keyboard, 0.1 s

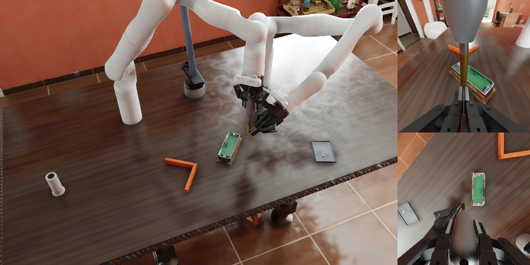R 155 897 1052, 0 100 0, -92 0 40, 35. L 178 1049 1063, -80 47 -39, -44 0 90, 2. Camera 1132, -3 70 71, 100 4 0

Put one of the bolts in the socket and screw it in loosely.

R> q4 x10 L> x2
